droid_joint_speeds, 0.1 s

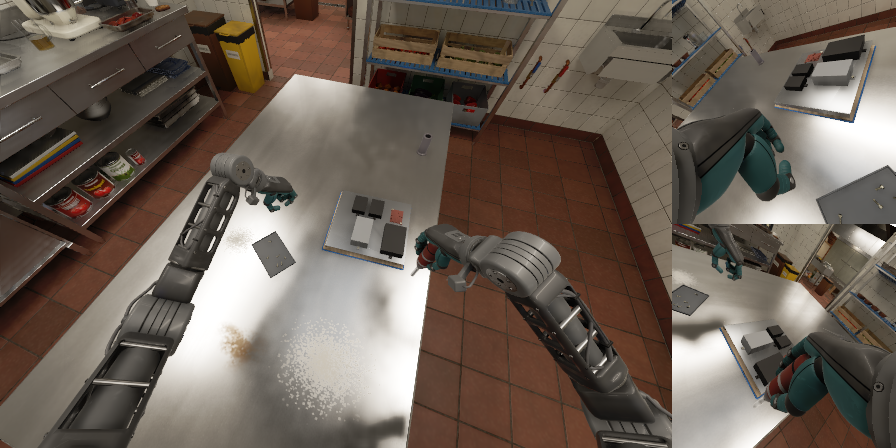R joints 17 47 -16 135 45 -89 29, 448 -215 970, -2 3 -100, 96 28 -1, 27, tips 16 24 124, 24 64 125, 6 66 126, -10 43 55. L joints 46 20 -27 73 49 -83 -31, 648 182 886, -8 11 -99, -63 77 13, 6, tips 17 -32 106, 18 -63 108, 6 -43 74, -10 -40 66. Torso joints 329. Base. Head 1 59. Camera 228 1 1478, 52 1 -85, 2 -100 0

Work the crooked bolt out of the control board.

[0.29, -0.23, -0.31, -0.15, -0.08, -0.06, -0.06, 0.88, 0.000, 0.000, 0.000, 0.000, 0.000, 0.000, 0.000, 0.000, 0.000, 0.000, 0.000, 0.000, 0.00, 0.01, 0.01, 0.00, 0.01, -0.01, -0.01, 0.93, 0.000, 0.000, 0.000, 0.000, 0.000, 0.000, 0.000, 0.000, 0.000, 0.000, 0.000, 0.000, 0.000, -0.004, -0.011, -0.13, 0.00, 0.00]
